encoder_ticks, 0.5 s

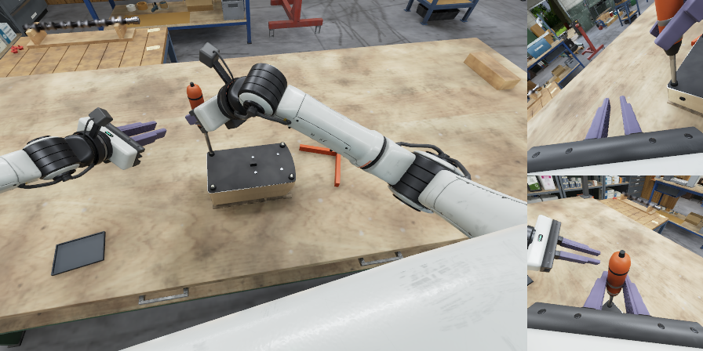R joints 48 20 -51 100 -149 65 25, 613 7 976, 66 44 -61, 55 -84 -1, 32. L joints 77 43 -104 85 -145 12 -151, 670 127 907, 70 -50 -51, -70 -64 -32, 22. Torso joints 397. Base. Head -16 55. Camera 140 -20 1356, 56 -16 -82, -28 -96 0
2589,2278,1470,3181,350,2783,2329,32,2923,2536,863,3021,399,2181,328,22,397,0,0,2048,1865,2670

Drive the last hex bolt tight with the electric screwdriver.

2582,2278,1468,3177,345,2774,2328,0,2924,2535,861,3019,401,2179,327,22,397,0,0,2048,1866,2670
